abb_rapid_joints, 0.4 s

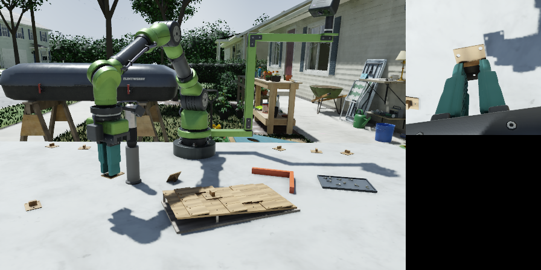R joints 23 40 -1 77 -21 75 -10, 466 -201 105, 0 0 -100, 57 82 0, 17. Camera 1157 4 359, -97 2 -24, 2 100 1
MoveAbsJ [23.0,39.6,-0.5,77.1,-20.6,74.9,-10.0], vmax, fine, tool0;
g_MoveTo 17.1;

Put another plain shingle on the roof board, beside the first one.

MoveAbsJ [10.9,37.4,-2.4,79.8,-18.7,73.8,14.7], vmax, fine, tool0;
g_MoveTo 14.2;
